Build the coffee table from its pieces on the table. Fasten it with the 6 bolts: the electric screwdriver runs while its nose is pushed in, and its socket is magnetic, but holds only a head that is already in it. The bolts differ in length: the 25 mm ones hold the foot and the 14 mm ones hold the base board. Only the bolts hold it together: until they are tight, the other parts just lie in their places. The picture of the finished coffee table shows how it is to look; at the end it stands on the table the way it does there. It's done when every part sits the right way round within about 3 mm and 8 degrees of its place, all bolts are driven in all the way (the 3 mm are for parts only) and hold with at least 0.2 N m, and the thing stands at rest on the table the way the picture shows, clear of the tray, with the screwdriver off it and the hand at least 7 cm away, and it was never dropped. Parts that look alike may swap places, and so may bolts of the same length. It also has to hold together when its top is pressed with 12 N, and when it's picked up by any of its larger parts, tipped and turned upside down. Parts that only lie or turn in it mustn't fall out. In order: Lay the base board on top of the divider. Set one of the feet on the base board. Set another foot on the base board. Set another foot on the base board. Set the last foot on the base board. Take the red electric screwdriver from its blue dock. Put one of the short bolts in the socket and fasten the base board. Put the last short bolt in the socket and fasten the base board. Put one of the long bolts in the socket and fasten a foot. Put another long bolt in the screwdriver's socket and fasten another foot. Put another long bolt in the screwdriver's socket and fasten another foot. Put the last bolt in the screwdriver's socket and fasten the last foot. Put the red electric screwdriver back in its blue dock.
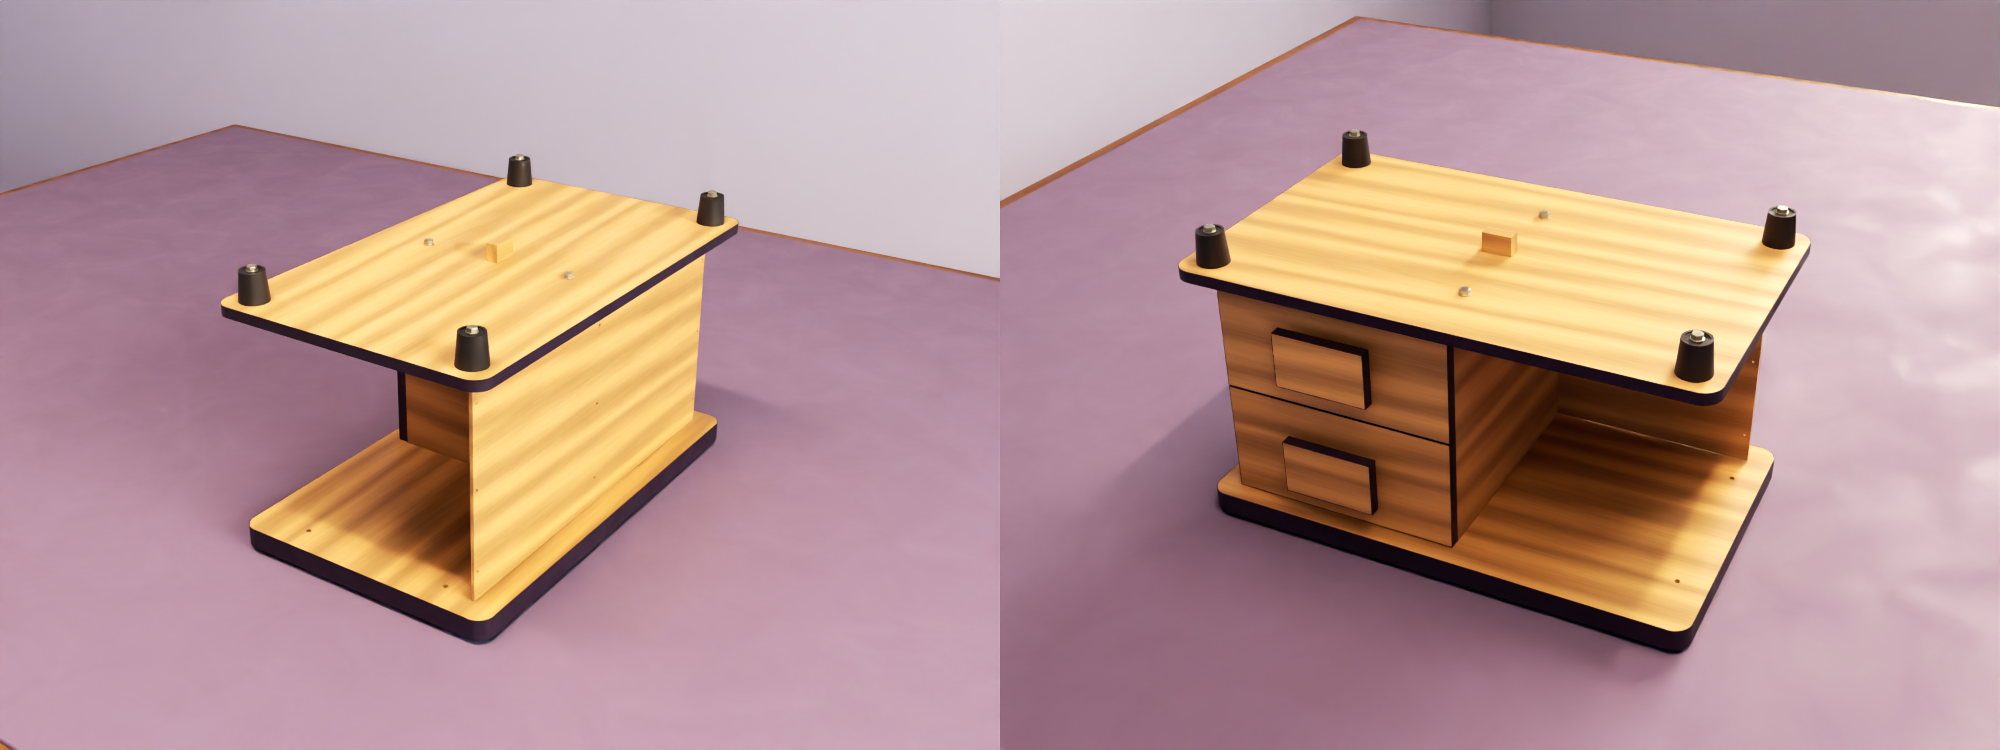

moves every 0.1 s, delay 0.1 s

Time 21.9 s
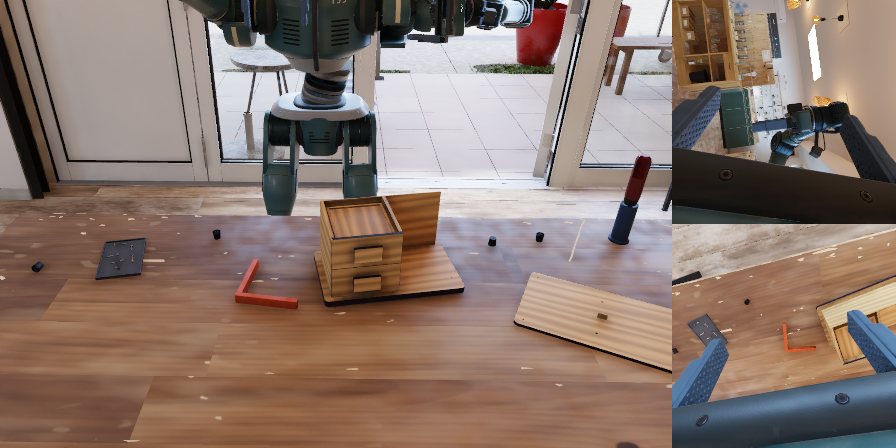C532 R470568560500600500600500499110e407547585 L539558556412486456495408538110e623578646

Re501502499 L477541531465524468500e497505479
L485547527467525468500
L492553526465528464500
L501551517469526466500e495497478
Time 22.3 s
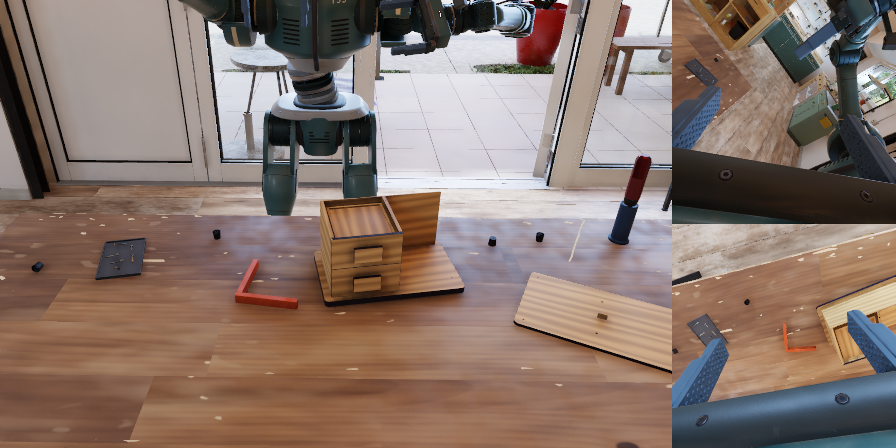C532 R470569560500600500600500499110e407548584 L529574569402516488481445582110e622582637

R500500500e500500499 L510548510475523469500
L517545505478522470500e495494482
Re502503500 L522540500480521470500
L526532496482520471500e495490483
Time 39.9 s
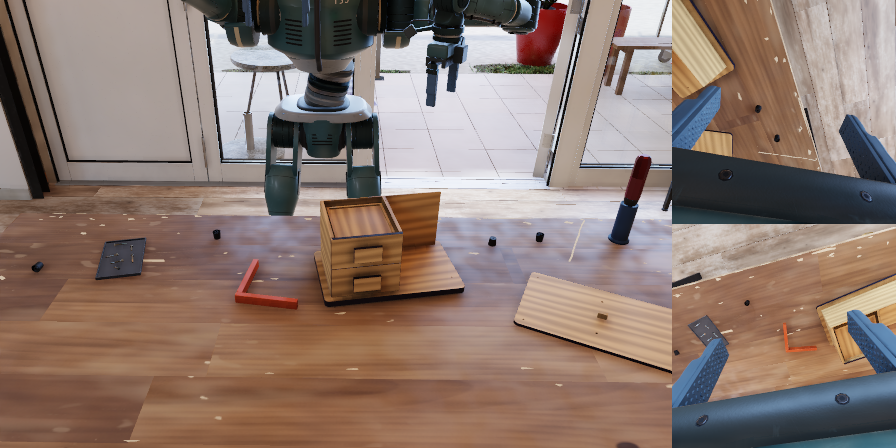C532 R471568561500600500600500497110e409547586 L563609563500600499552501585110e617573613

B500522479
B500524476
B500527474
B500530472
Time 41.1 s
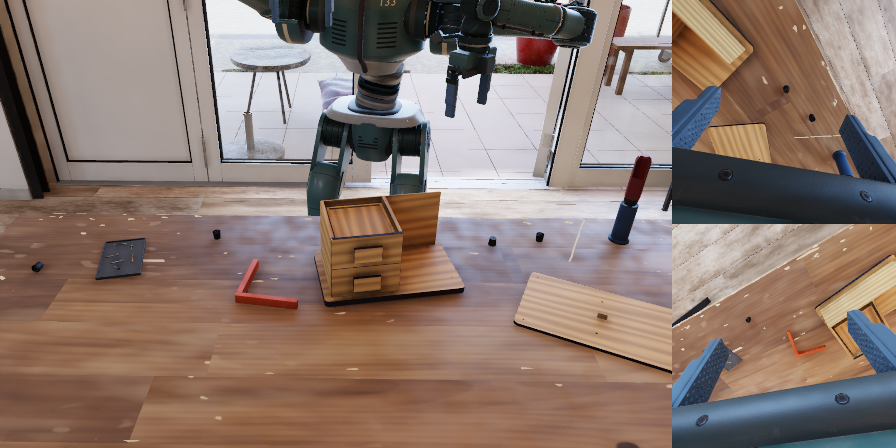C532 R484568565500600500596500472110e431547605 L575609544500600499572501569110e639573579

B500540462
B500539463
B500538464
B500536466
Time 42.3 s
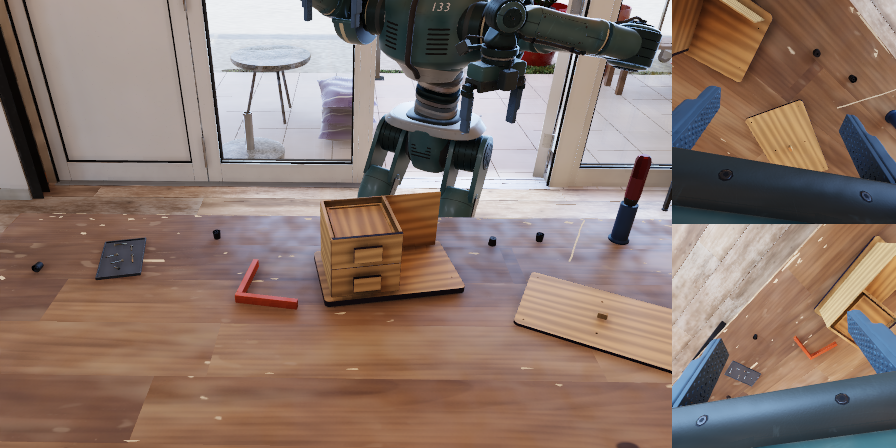C532 R500568565500600500584500446110e460547619 L581609520500600499589501546110e652573535

B499513488
B500509491
B500506495
hold
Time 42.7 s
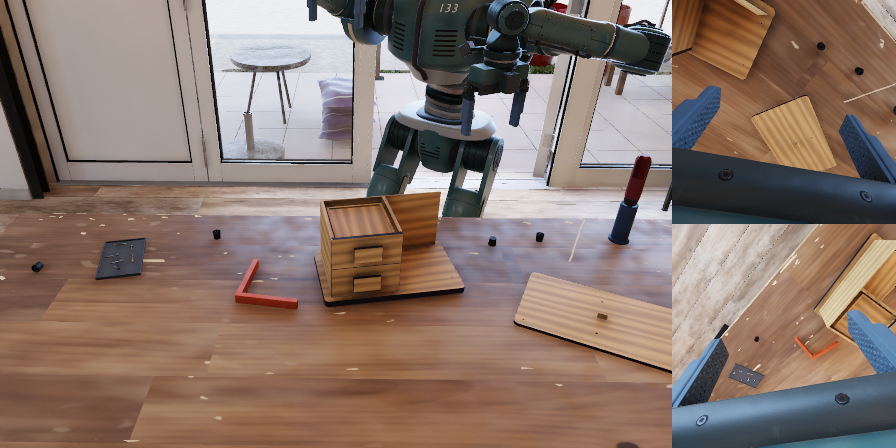C532 R502568565500600500582500443110e464547620 L581609516499600499590501543110e653573529

hold
hold
hold
hold
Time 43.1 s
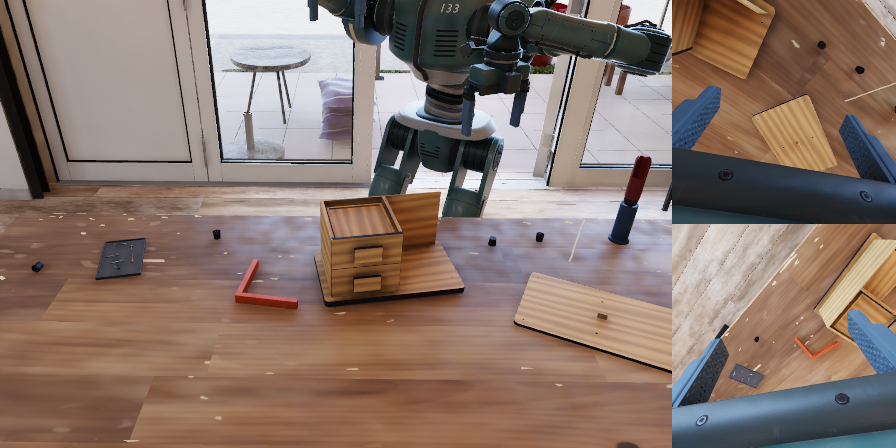C532 R502568564500600500582500443110e464547620 L581609516500600499590501543110e653573528

hold
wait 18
R500503497501503499500 L503501497500497500500
R499507492503507498500e504496498 L507503492500491500500
R498514483507514494500e508492496 L515508483500482500500
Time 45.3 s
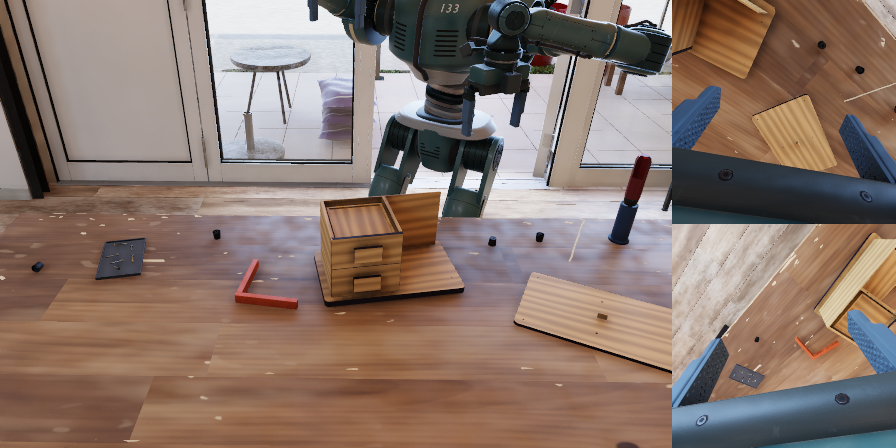C532 R502569564500600500581500441110e464547619 L581610515500600499590501544110e653573528

R497521474510523490500e512492491 L524514472500471500500
R497528467509530489500e511500485 L531518465500463500460
R496533463507533490500 L533519463500459500460
R495538464504533492500 L533519463500458500460
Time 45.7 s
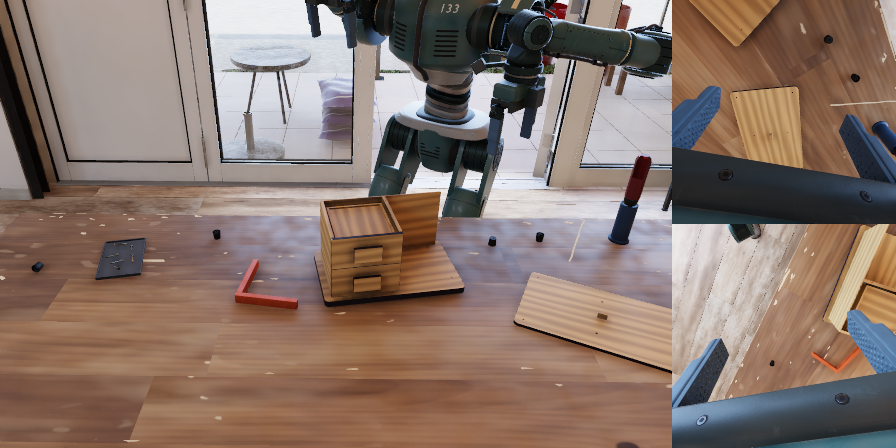C532 R501577554514598510559500420110e469545616 L591615505500600500566501575109e659575532

R494541467501532496500 L533520462500458500461
R495539470500530497500 L533519462500458500500
R496536471500529496500 L533518463499458499500
R496533473500526491500 L533519463499458499500
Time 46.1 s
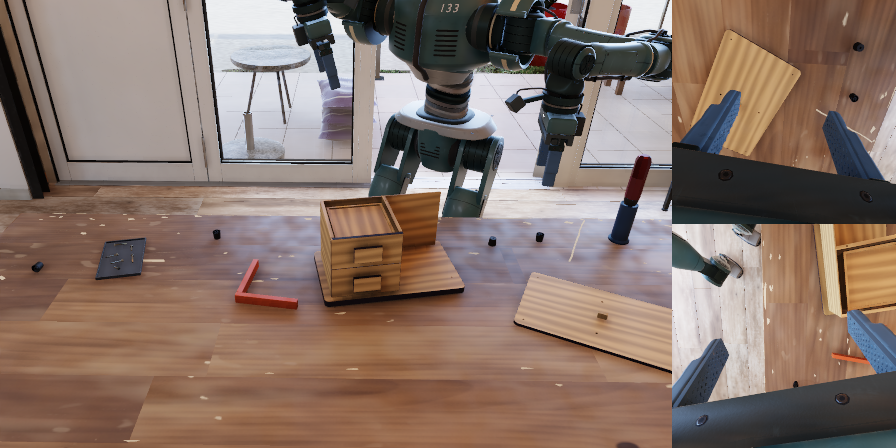C532 R499593540526596505517500401110e469554609 L605623489499600500510500600072e664578535

R497529478499522485500 L532520462499458500500
R497525482497518479500e486528506 L531520462500458500500
R497520484494515474500 L530518463500459500500
R498518485492513471500 L529516466499462500500
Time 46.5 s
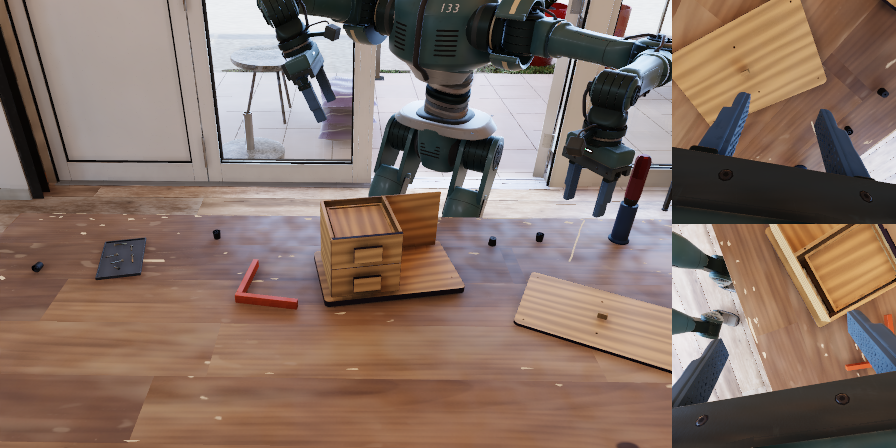C532 R498607529549587491481500402110e464568610 L621632471500600501443499582060e661580533

R498517486491512471500 L526515469499467499500e487500491
R498518487490512472500 L520511476499475499500
R497519487489512472500 L513506484499484500500
R497519488489511475500 L506503493499492500500
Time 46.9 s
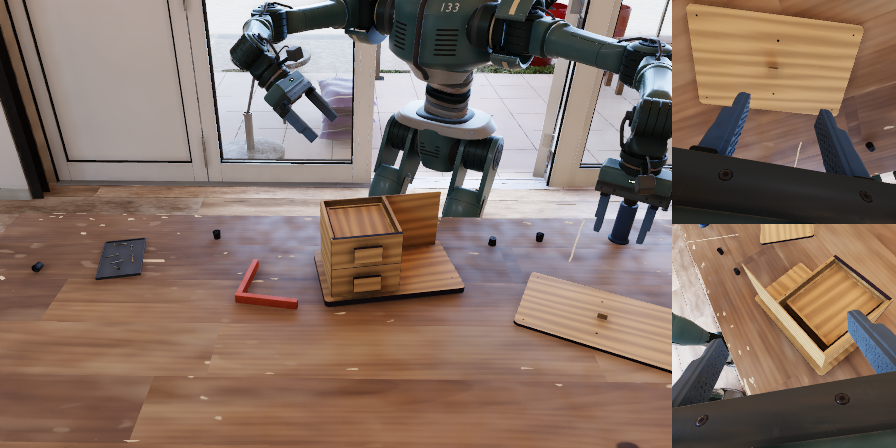C532 R497614524574561472465500406110e459582614 L631638460500600500415500552060e657580530

R497515490489510479500 L502501497500497500500
R499510493491508484500
R499507496494505489500
R500503497497503494500
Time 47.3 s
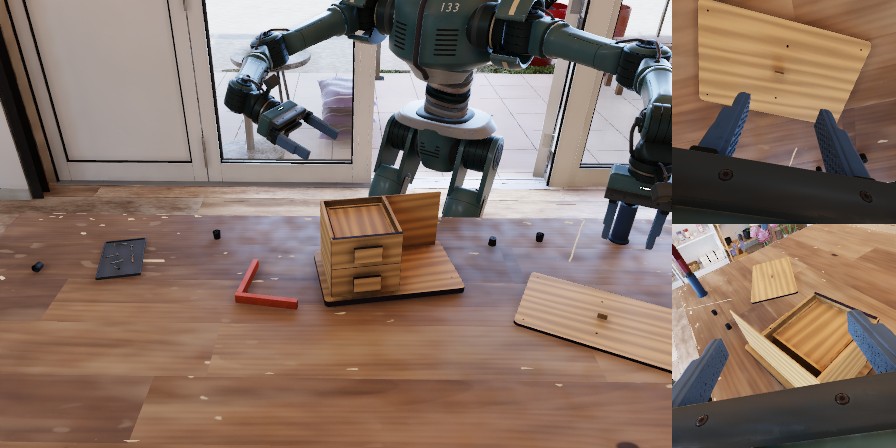C532 R496621520583530454452499412110e459599619 L632638458500600500411500545060e656581530

hold
R501500500
hold
hold
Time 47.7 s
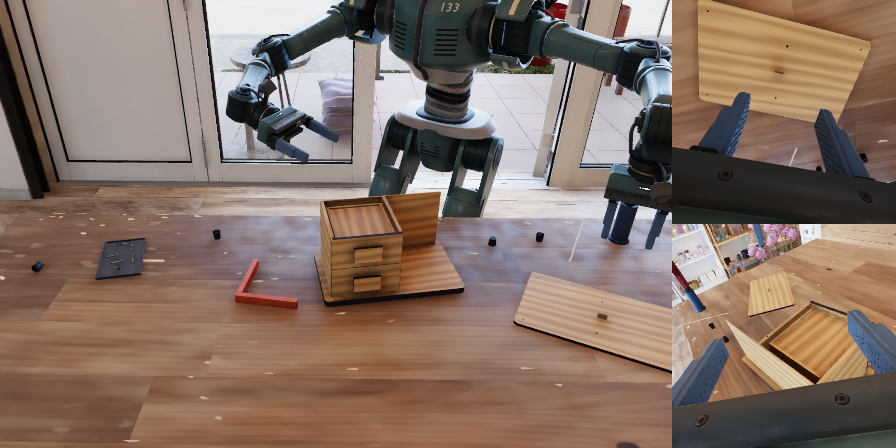C532 R496621519584525451449500414110e459602620 L632638458500600500411500546060e656581530

hold
hold
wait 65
L500500501500500500476
L501505501
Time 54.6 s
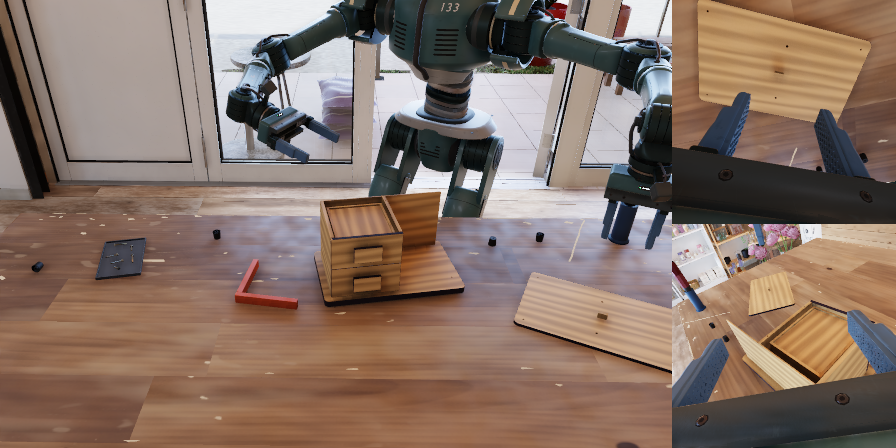C532 R496622519584525451450500414110e459602620 L632638458500600500411500546060e656581530

L502512502
L503525504
L503537506
L504545507
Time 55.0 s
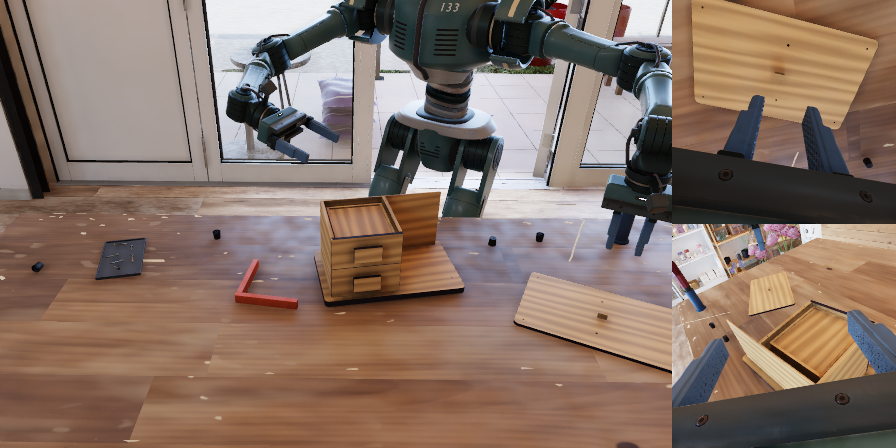C532 R496621519584525451450500414110e459602620 L633646460500600500411500546036e657582530

L504548506
L504549506
L504550506
L504548507
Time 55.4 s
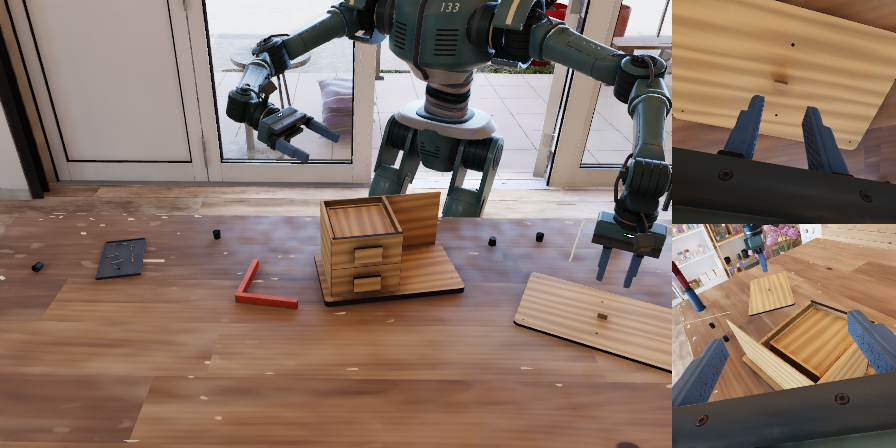C532 R496622519584525451450500414110e459602620 L635666463500600500411500546036e657588531

L504543506499500500500
L502532504
L501522501
L500512499
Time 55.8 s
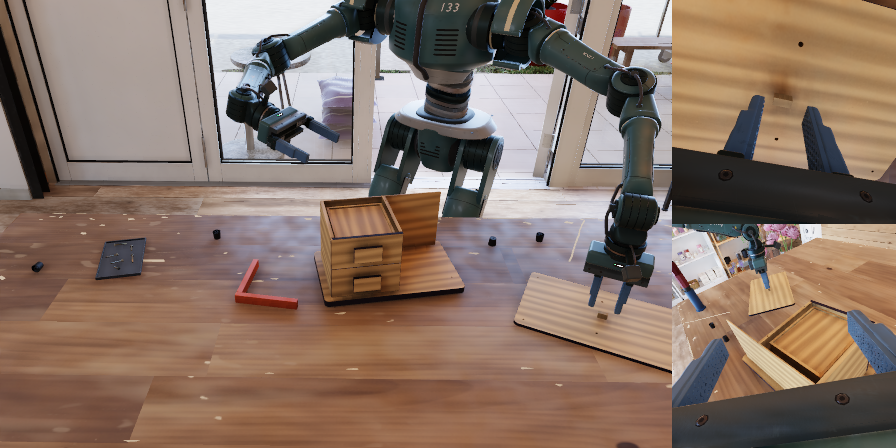C532 R496622519584525451450500414110e459602620 L636683465500600500411500546036e654595530

L500506499
L500502500
hold
hold
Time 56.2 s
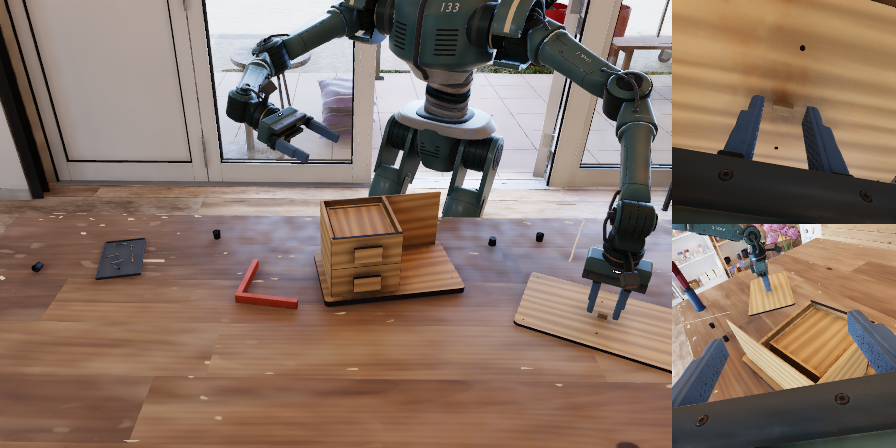C532 R496621519584525451450500414110e459602620 L636685465500600500411500546036e652597530

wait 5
L500501499
L500502499
L500504499
L500505499
L500505499
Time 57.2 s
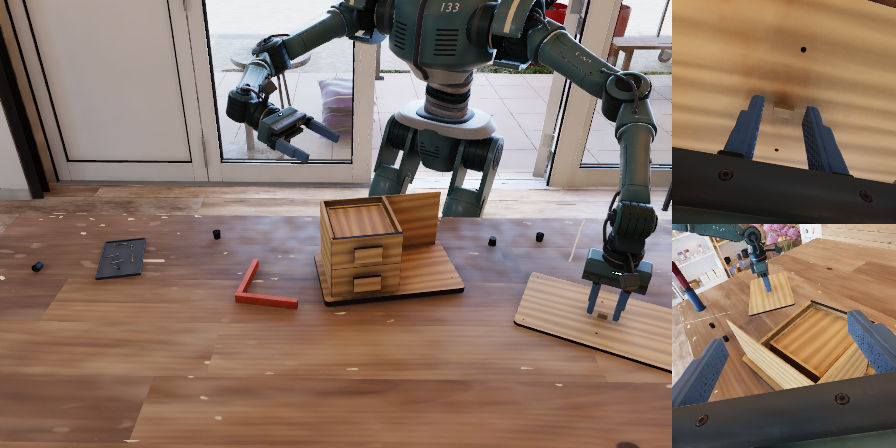C532 R496622519584525451450500414110e459602620 L636686464500600500411500546036e652597529

L500504499
L500504500
L500504500
L500500500
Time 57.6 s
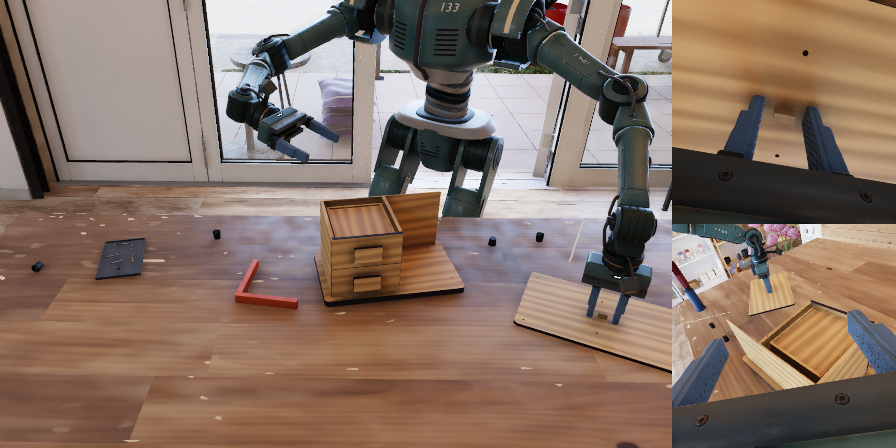C532 R496621519584525451450500414110e459602620 L636688464500600499411500546036e650598529

hold
hold
hold
hold
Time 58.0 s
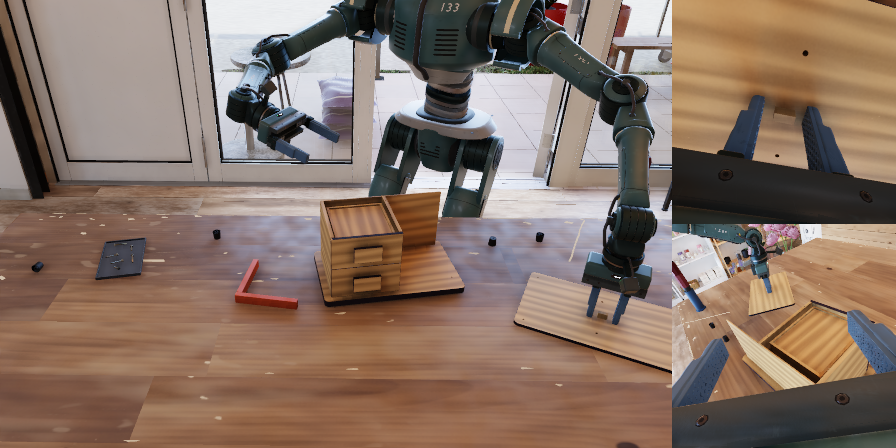C532 R496622519584525451450500414110e459602620 L636688464500600500411500546036e650598529

hold
L500500500500500500464
hold
hold
L501500500
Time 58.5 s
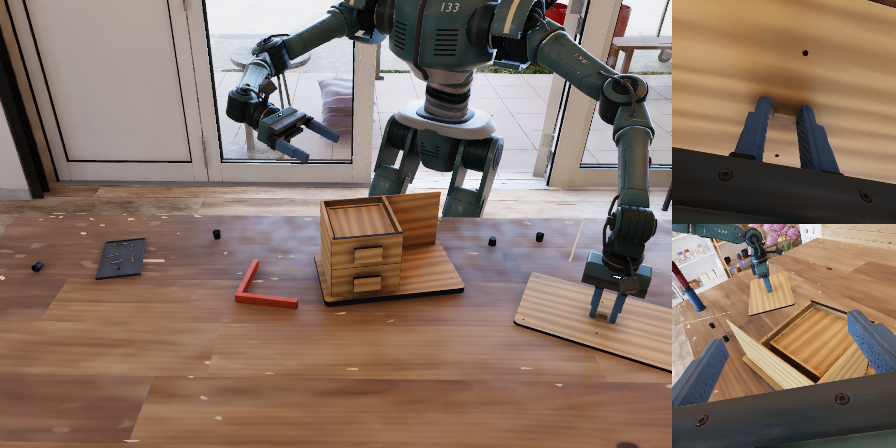C532 R496621519584525451450500414110e459602620 L636688464500600500411500546021e650598529

hold
hold
hold
hold
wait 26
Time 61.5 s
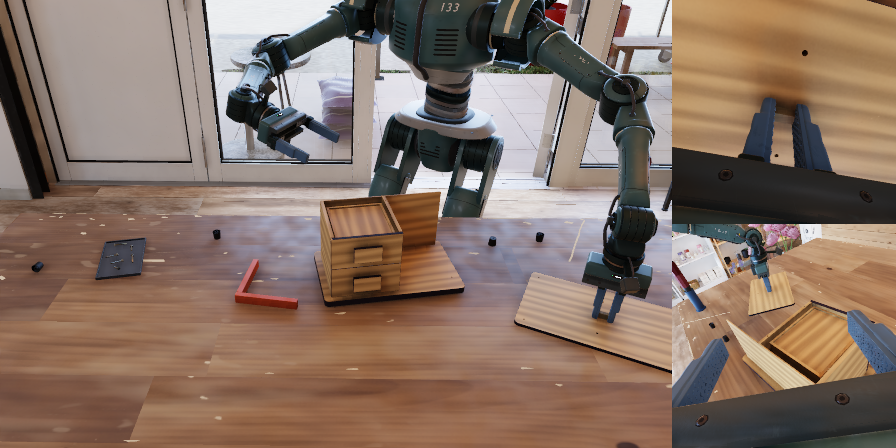C532 R496622519584525451450500414110e459602620 L636688464500600500411500546017e650598529

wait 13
L500498500
L499494501
L494481502500503500500
L488466503500509500500
L482457505500513500500
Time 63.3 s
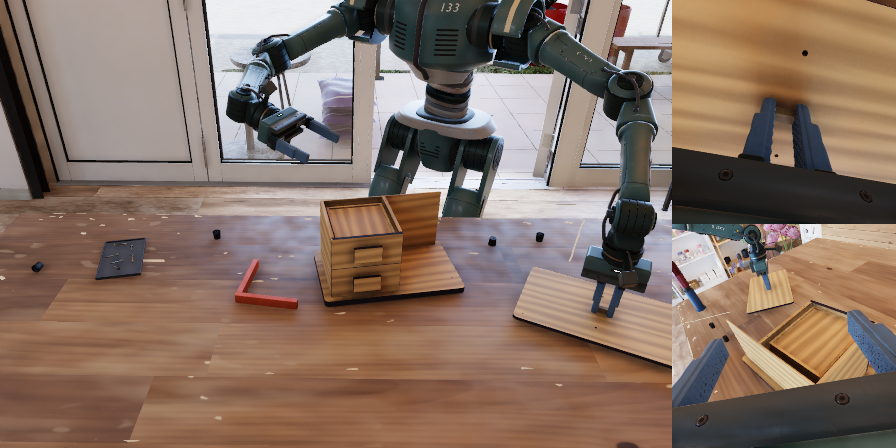C532 R496622519584525451450500414110e459602620 L635683464500600500413500549017e652596530

L479455507500514500500
L478455509500514500500
L479455510501515500500
L479455509501515500500
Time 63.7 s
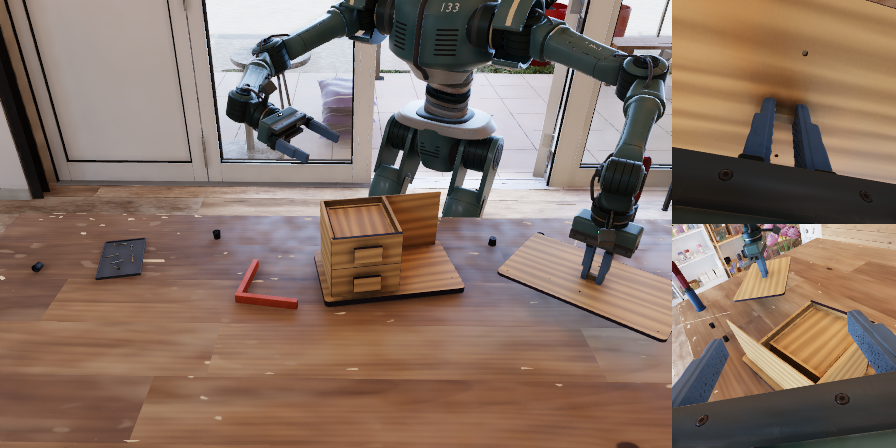C532 R496622519584525451450500414110e459602620 L626664468501600499425501566017e658588532

L478455508501516501500
L475460508500518500500
L469468511500520500500
L461479514500525500500
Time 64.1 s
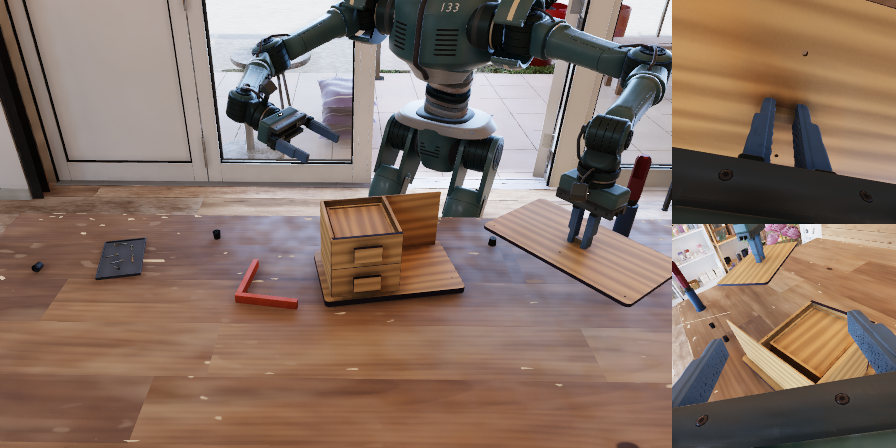C532 R496621519584525451450500414110e459602620 L614645472500600499447501585017e659584532

L457489517500529500500
L454495518501531500500
L453496517501532500500e480498488
L453497517500533501500
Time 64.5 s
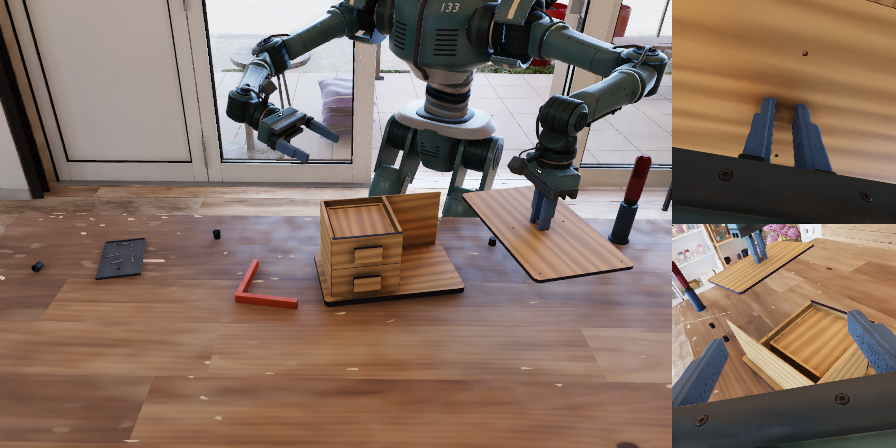C532 R496621519584525451450500414110e459602620 L598642478500600500484500599017e655584529

L453497517500533500500
L452497518500532500500
L452497519500532500500
L452496518500532501500
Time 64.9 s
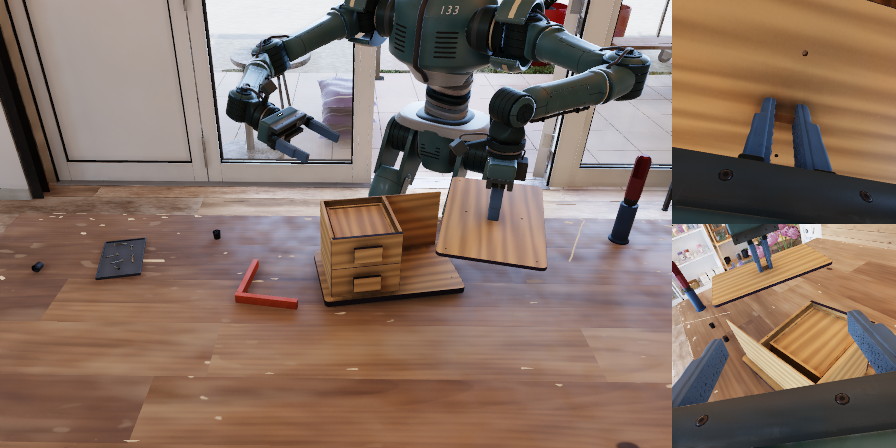C532 R496621519584525451450500414110e459602620 L577641485500600499532501595017e644583524

L451496516500532501500
L451496515500532500500
L452497515500532500500
L452498516500533500500
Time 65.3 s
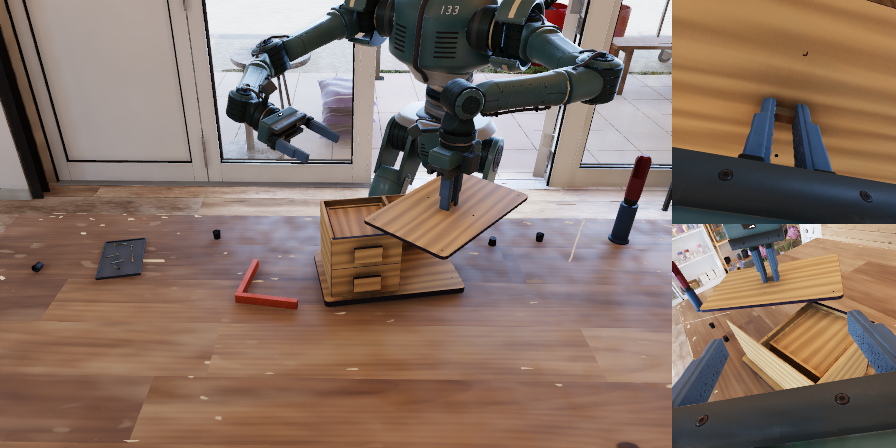C532 R496622519584525451450500414110e459602620 L556640492500600500573500569017e629584519

L452498517500533500500
L454499515500530500500
L458500513500527501500
L472505509500519501500
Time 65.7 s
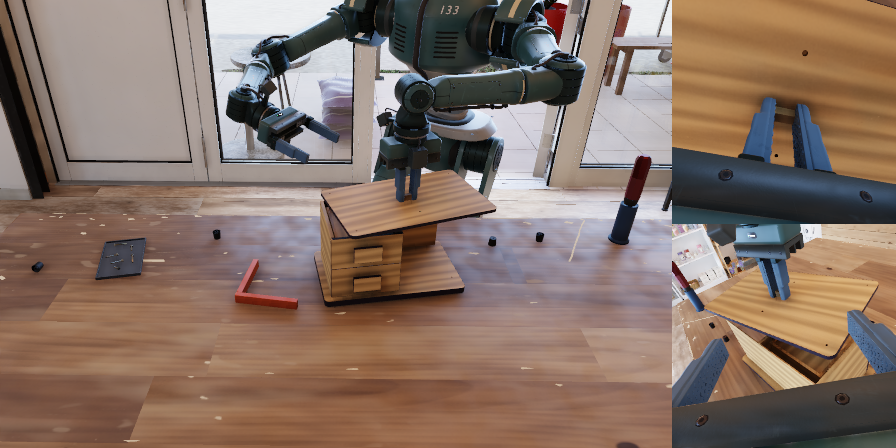C532 R496622519584525451450500414110e459602620 L536640498500600500596500529017e611584518

L489512504
L499515500
L501513500500500500500
L501510501
